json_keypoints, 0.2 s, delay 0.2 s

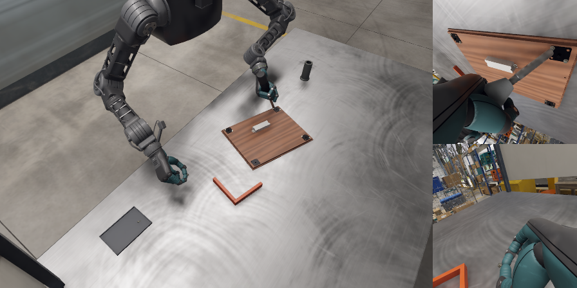R 462 -449 97, 55 53 -65, 69 -72 0, 0, tips 18 39 105, 19 51 107, 7 45 63, -10 44 56. L 467 67 136, 100 5 -4, -2 78 63, 0, tips 37 -66 101, 20 -35 72, 6 -34 71, -9 -30 68. Base. Camera 936 -801 962, -45 47 -76, 72 69 0
{"right": {"points": [396.1, -511.9, 175.1, 454.9, -441.4, 97.2, 468.7, -455.8, 97.2], "thumb": [17.6, 38.6, 105.4], "index": [19.4, 51.1, 107.3], "middle": [6.9, 44.6, 63.1], "ring": [-10.0, 43.6, 55.5]}, "left": {"points": [347.3, 60.9, 140.7, 466.9, 74.9, 142.3, 467.2, 59.4, 129.7], "thumb": [37.1, -65.9, 100.6], "index": [19.7, -34.8, 71.8], "middle": [5.6, -34.3, 71.1], "ring": [-8.9, -29.9, 67.5]}, "base": [0.0, 0.0, 0.000]}

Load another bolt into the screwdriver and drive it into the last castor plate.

{"right": {"points": [440.9, -456.3, 170.2, 476.0, -353.4, 118.4, 494.4, -361.7, 118.4], "thumb": [17.9, 42.8, 102.9], "index": [19.7, 46.7, 105.1], "middle": [6.9, 44.1, 63.1], "ring": [-10.0, 43.7, 55.5]}, "left": {"points": [364.8, 33.7, 183.1, 483.6, 53.2, 183.2, 484.5, 37.7, 170.6], "thumb": [34.1, -71.1, 98.2], "index": [22.3, -43.7, 56.8], "middle": [5.5, -44.3, 54.1], "ring": [-9.1, -41.9, 47.5]}}
